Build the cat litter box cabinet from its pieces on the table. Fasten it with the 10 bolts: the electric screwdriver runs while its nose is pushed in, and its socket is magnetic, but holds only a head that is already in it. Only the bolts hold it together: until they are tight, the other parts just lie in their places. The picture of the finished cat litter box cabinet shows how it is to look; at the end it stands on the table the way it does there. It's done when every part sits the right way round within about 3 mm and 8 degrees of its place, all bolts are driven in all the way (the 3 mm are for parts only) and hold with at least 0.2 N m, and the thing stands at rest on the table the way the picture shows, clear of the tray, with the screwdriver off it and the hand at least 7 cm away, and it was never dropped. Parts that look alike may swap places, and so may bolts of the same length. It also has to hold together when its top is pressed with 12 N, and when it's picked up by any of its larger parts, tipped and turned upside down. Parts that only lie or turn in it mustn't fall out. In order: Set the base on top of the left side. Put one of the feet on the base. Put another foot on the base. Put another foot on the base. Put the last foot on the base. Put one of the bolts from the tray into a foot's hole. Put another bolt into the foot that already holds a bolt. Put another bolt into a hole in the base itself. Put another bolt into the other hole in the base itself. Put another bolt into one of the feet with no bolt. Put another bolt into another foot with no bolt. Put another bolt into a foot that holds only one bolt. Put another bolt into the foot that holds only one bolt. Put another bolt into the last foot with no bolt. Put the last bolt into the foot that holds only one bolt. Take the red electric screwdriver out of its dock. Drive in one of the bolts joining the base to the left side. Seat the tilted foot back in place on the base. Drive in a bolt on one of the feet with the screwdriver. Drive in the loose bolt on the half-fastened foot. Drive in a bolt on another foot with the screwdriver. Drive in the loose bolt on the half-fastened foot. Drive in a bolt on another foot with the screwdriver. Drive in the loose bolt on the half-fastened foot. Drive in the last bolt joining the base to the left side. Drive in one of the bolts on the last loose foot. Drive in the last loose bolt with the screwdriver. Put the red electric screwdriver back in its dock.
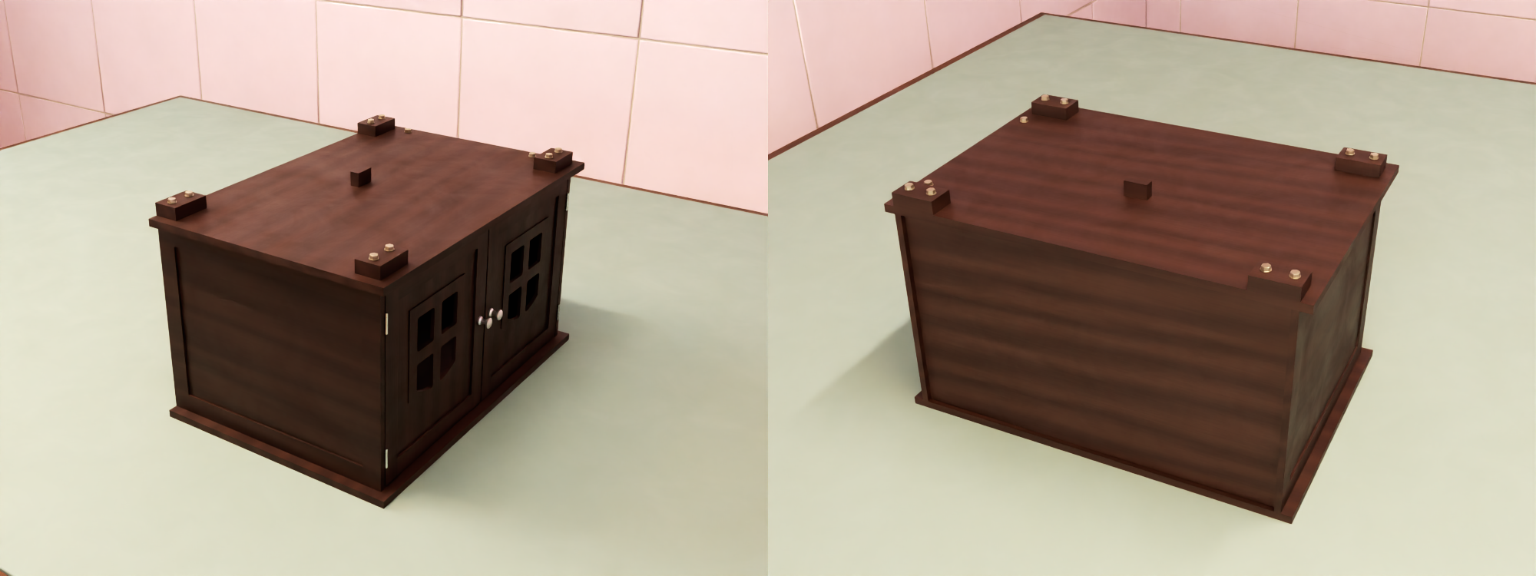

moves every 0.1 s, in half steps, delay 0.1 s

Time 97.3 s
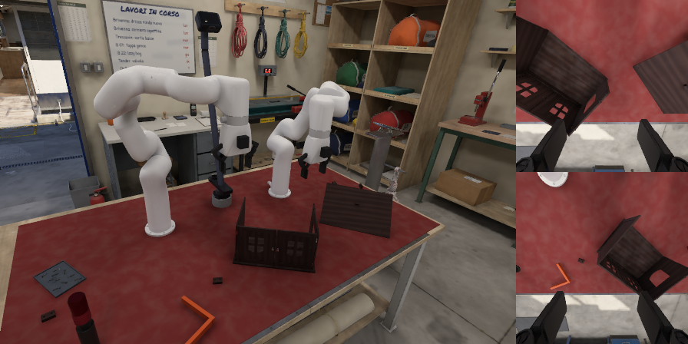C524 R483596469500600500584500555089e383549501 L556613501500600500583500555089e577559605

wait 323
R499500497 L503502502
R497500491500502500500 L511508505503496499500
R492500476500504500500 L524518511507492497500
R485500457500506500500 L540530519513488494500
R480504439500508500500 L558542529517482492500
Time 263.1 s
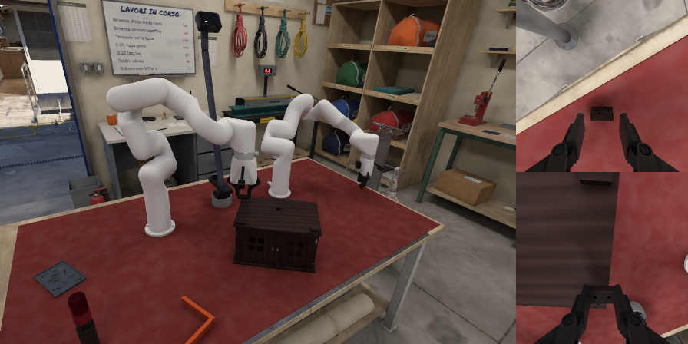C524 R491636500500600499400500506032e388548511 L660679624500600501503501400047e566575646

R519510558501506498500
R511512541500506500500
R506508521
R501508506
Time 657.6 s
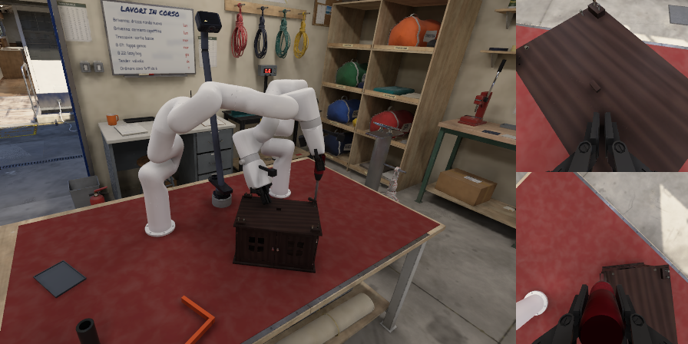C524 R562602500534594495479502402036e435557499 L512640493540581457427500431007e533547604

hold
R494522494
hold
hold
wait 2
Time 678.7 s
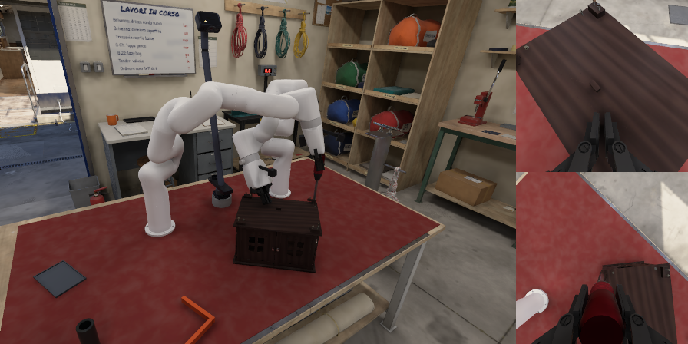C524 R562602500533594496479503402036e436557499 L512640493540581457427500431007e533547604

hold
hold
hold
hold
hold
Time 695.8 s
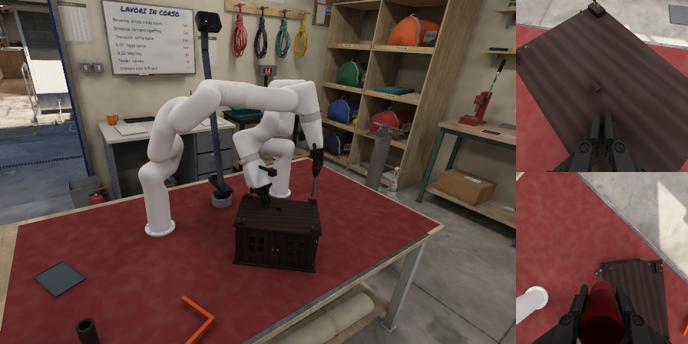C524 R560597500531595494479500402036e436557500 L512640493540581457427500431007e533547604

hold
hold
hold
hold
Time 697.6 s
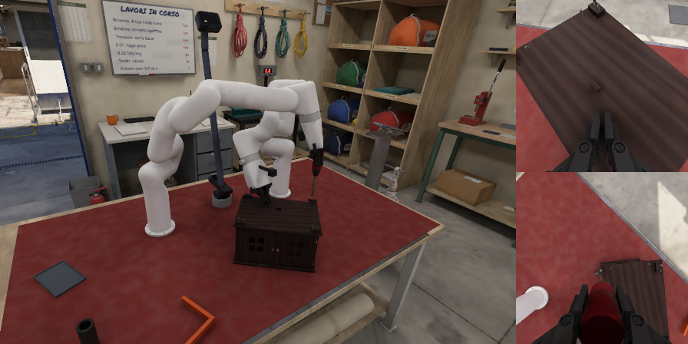C524 R560597500531595494479500402036e436557500 L512640493540581457427500431007e533547604

hold
hold
hold
hold
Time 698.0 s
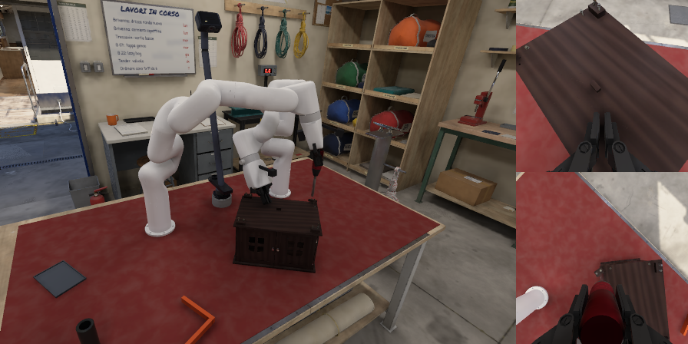C524 R560597500531595494479500402036e436557500 L512640493540581457427500431007e533547604

hold
hold
hold
hold
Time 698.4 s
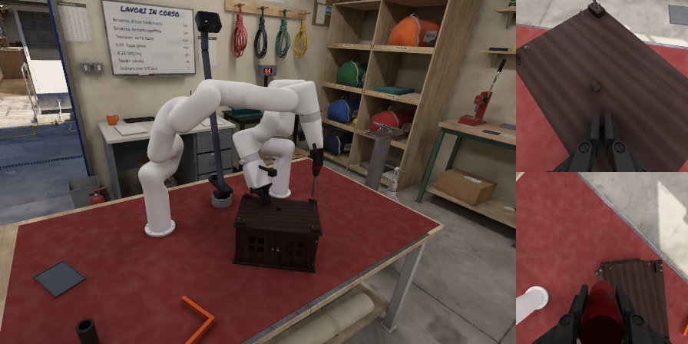C524 R560597500531595494479500402036e436557500 L512640493540581457427500431007e533547604

hold
hold
hold
hold
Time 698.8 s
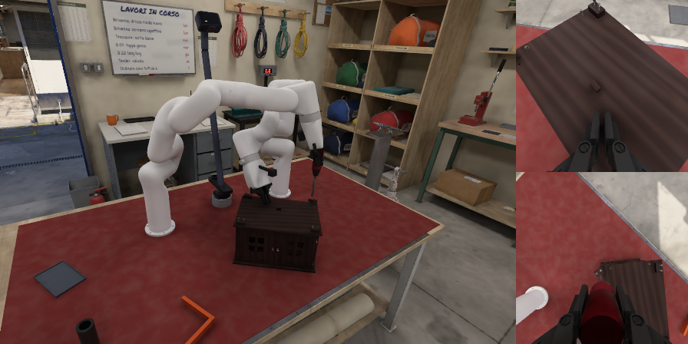C524 R560597500531595494479500402036e436557500 L512640493540581457427500431007e533547604

hold
hold
hold
hold
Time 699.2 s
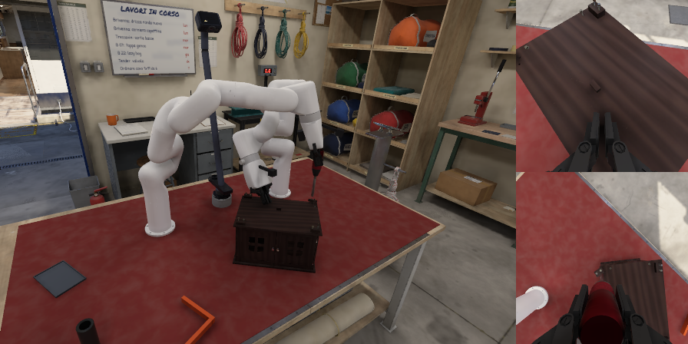C524 R560597500531595494479500402036e436557500 L512640493540581457427500431007e533547604

hold
hold
hold
hold
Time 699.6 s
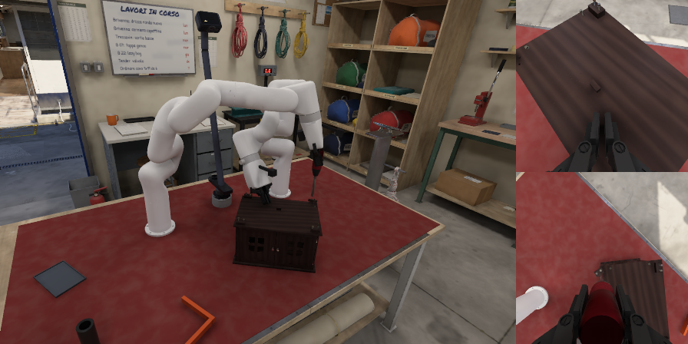C524 R560597500531595494479500402036e436557500 L512640493540581457427500431007e533547604

hold
hold
hold
hold
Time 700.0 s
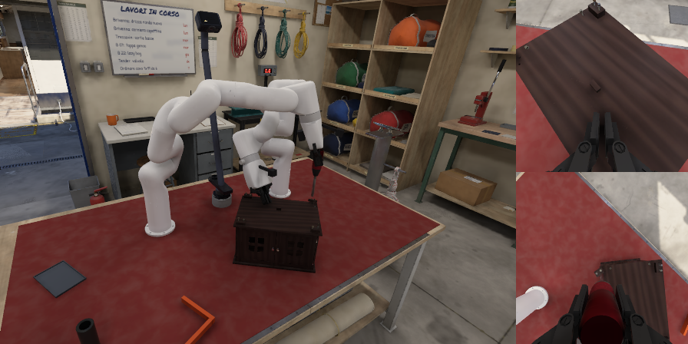C524 R560597500531595494479500402036e436557500 L512640493540581457427500431007e533547604

hold
hold
hold
hold
hold
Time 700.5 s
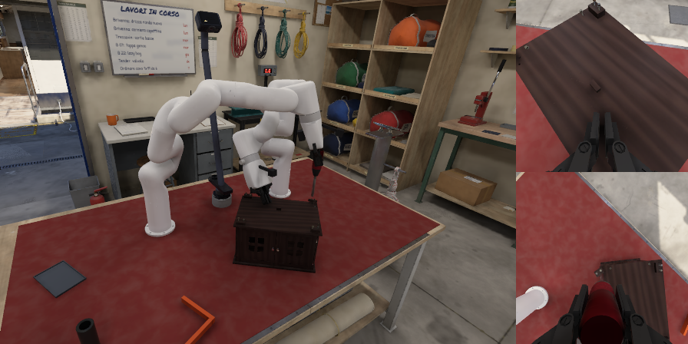C524 R560597500531595494479500402036e436557500 L512640493540581457427500431007e533547604

hold
hold
hold
hold
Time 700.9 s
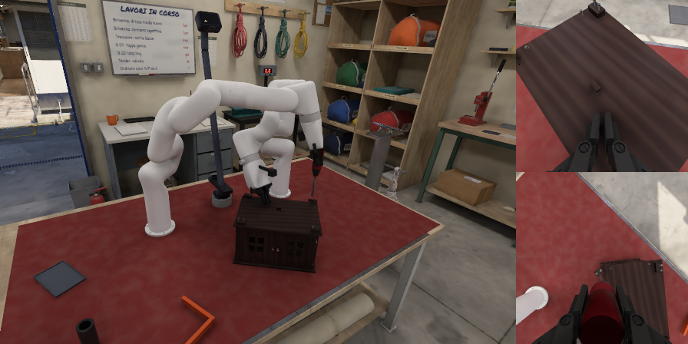C524 R560597500531595494479500402036e436557500 L512640493540581457427500431007e533547604

hold
hold
hold
hold
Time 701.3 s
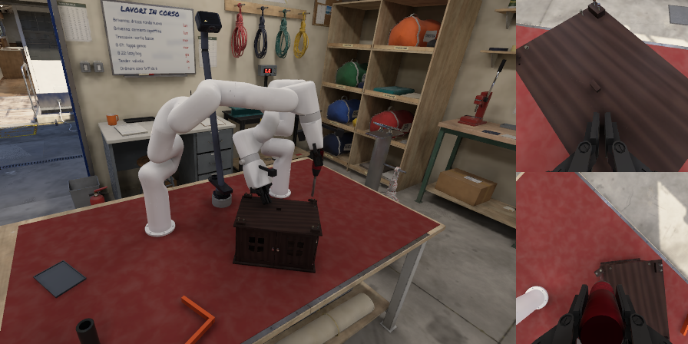C524 R560597500531595494479500402036e436557500 L512640493540581457427500431007e533547604

hold
hold
hold
hold
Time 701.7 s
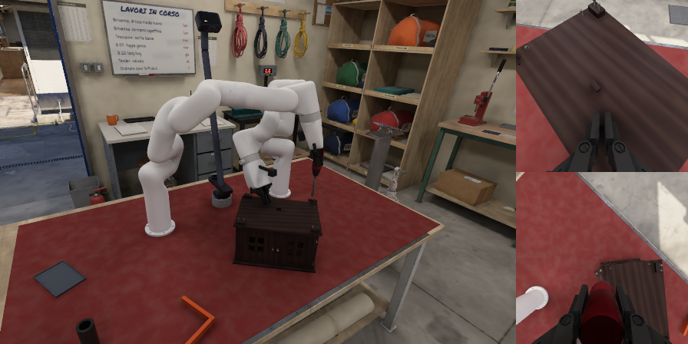C524 R560597500531595494479500402036e436557500 L512640493540581457427500431007e533547604

hold
hold
hold
hold
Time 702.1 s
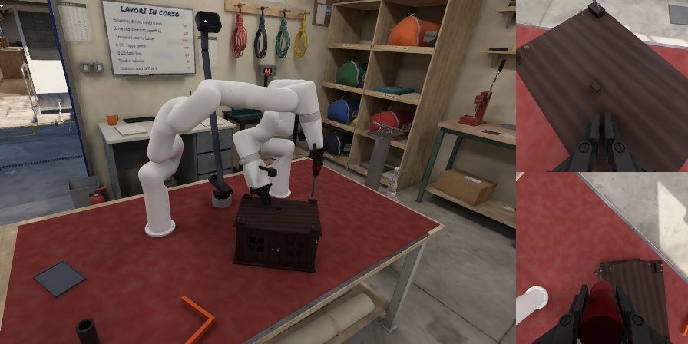C524 R560597500531595494479500402036e436557500 L512640493540581457427500431007e533547604

hold
hold
hold
hold
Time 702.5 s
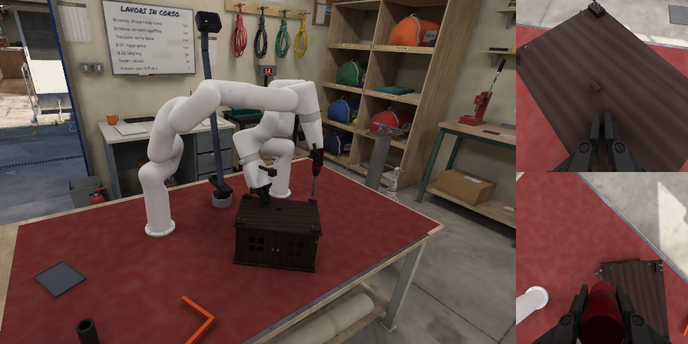C524 R560597500531595494479500402036e436557500 L512640493540581457427500431007e533547604

hold
hold
hold
hold
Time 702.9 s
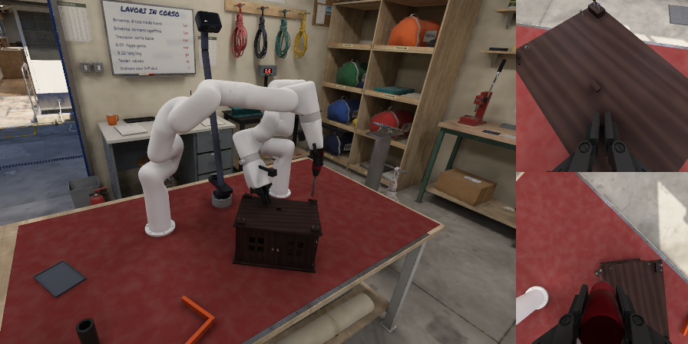C524 R560597500531595494479500402036e436557500 L512640493540581457427500431007e533547604

hold
hold
hold
hold
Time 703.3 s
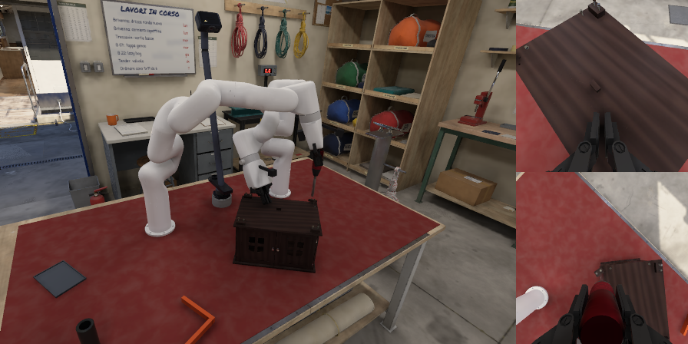C524 R560597500531595494479500402036e436557500 L512640493540581457427500431007e533547604

hold
hold
hold
hold
hold
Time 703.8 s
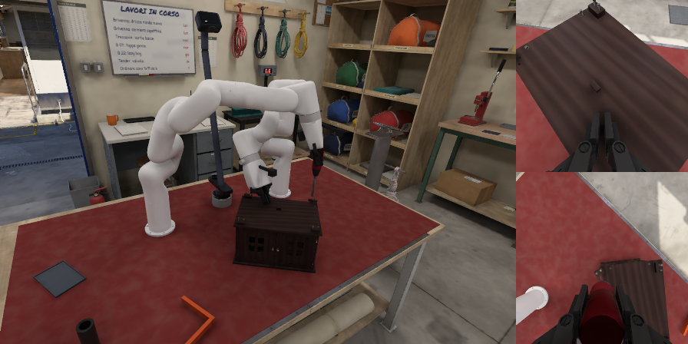C524 R560597500531595494479500402036e436557500 L512640493540581457427500431007e533547604

hold
hold
hold
hold
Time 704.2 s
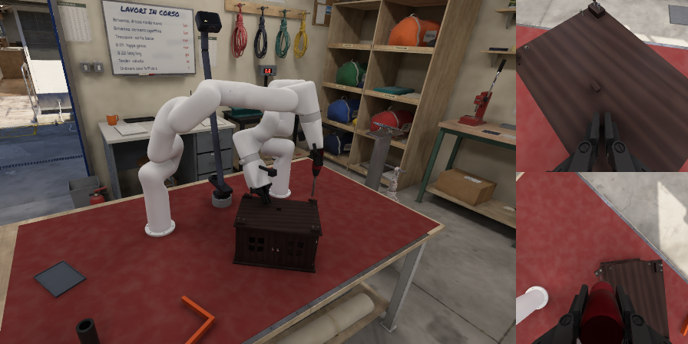C524 R560597500531595494479500402036e436557500 L512640493540581457427500431007e533547604

hold
hold
hold
hold
hold
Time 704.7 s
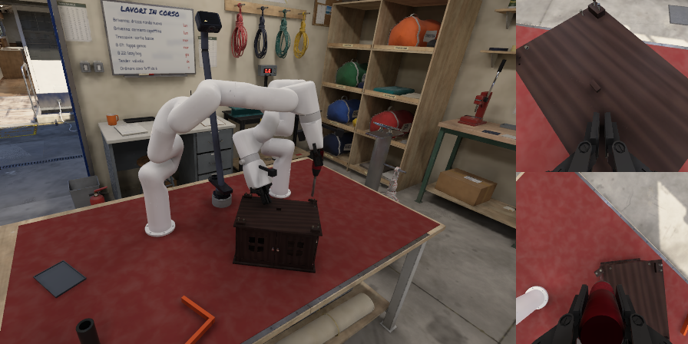C524 R560597500531595494479500402036e436557500 L512640493540581457427500431007e533547604

hold
hold
hold
hold
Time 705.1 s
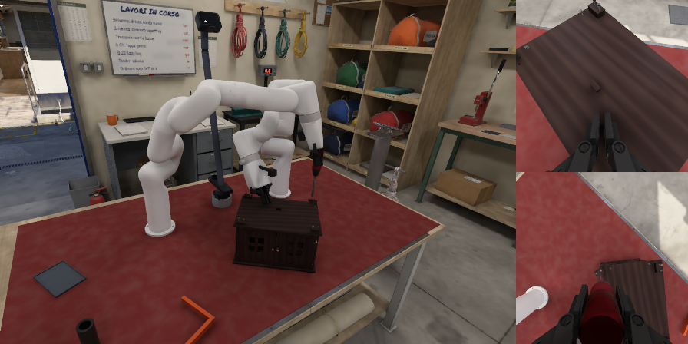C524 R560597500531595494479500402036e436557500 L512640493540581457427500431007e533547604

hold
hold
hold
hold
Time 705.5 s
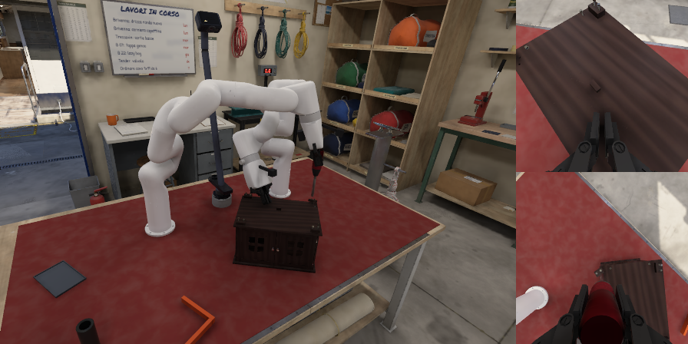C524 R560597500531595494479500402036e436557500 L512640493540581457427500431007e533547604

hold
hold
hold
hold
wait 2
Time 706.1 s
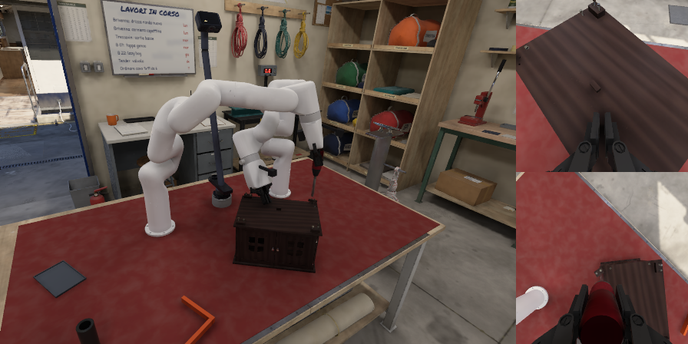C524 R560597500531595494479500402036e436557500 L512640493540581457427500431007e533547604

hold
hold
hold
hold
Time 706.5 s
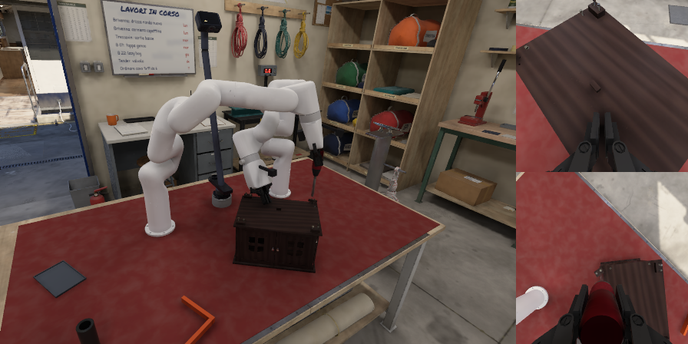C524 R560597500531595494479500402036e436557500 L512640493540581457427500431007e533547604

hold
hold
hold
hold
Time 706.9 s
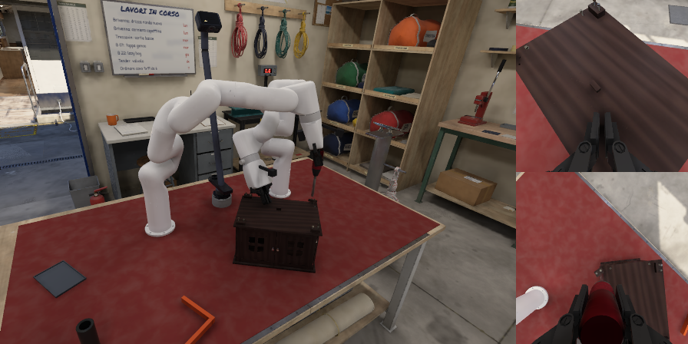C524 R560597500531595494479500402036e436557500 L512640493540581457427500431007e533547604

hold
hold
hold
hold
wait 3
